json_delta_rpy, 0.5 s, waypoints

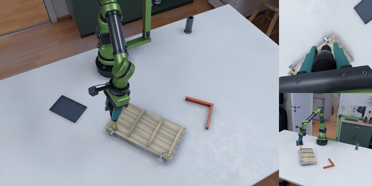R 378 -143 187, 1 -28 -96, -100 -9 2, 39. Camera 854 -260 967, -53 26 -81, 45 90 0

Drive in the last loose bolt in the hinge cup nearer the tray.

{"arm": {"position": {"x": 0.0, "y": 0.0, "z": -6.0}, "rotation": {"roll": 0.2, "pitch": -0.1, "yaw": -0.1}, "grip": 0.00}}
